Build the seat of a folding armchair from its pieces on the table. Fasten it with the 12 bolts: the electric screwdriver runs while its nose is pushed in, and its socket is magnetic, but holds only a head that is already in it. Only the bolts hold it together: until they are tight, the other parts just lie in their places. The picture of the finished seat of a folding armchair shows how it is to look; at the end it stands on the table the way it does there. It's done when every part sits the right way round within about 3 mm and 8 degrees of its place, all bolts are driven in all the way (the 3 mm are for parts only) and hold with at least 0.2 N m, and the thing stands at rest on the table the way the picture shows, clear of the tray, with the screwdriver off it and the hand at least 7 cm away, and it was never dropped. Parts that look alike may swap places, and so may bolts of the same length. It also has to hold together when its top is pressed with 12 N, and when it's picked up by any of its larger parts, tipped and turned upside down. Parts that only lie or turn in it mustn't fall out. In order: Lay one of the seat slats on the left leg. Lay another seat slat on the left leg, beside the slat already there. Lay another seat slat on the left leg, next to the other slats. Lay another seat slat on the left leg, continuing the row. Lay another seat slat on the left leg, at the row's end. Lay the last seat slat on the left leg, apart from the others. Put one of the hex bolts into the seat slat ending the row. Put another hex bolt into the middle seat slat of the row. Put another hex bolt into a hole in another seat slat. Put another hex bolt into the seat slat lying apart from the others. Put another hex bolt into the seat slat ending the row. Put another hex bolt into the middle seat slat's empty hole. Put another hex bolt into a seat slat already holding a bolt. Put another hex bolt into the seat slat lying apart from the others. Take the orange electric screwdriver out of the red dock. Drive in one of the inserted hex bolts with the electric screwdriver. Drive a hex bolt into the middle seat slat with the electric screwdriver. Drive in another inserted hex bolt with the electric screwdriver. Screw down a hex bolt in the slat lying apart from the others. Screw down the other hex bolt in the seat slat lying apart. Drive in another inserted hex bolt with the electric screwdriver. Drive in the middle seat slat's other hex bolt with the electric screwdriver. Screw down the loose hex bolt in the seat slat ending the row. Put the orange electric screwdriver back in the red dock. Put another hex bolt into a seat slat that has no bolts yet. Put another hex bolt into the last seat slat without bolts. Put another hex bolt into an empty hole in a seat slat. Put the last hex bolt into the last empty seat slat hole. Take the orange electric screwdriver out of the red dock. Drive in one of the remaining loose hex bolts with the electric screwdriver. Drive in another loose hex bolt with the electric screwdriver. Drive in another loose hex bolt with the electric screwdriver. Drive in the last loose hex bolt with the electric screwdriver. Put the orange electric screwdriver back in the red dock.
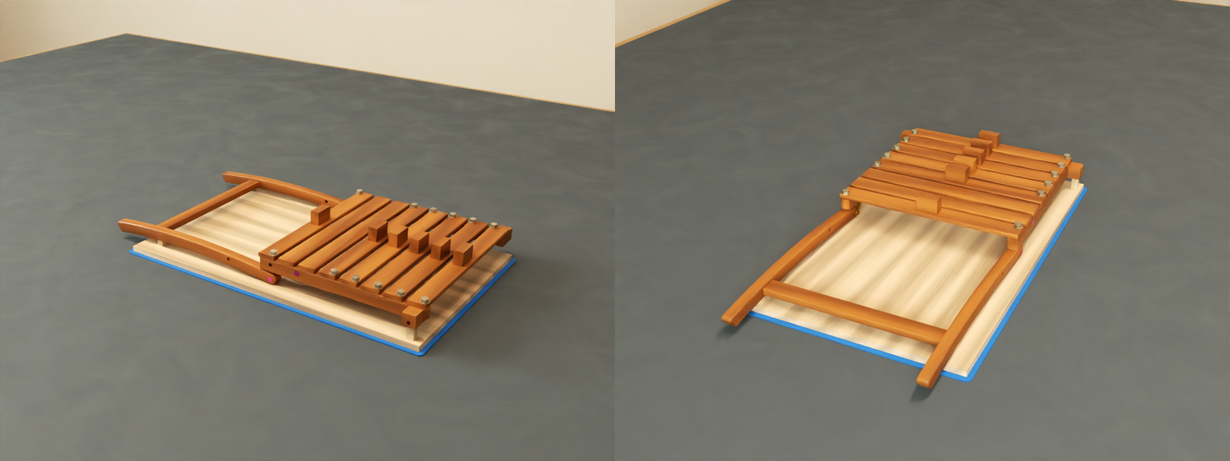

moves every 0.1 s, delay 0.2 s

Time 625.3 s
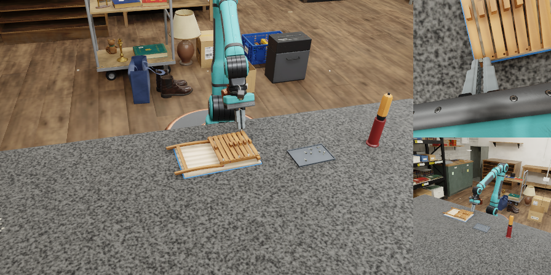C536 R538705543510592463404499473006

R500500502
R500501502
R498500502
R498500500
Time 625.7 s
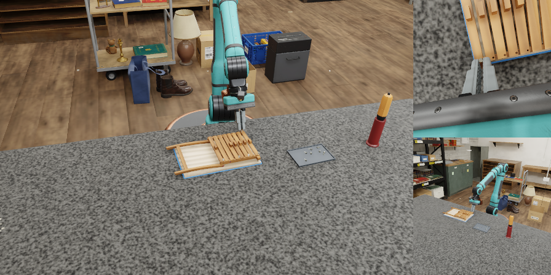C536 R538705543510592463404499473006

R499500499
R500501499
R501501501
hold
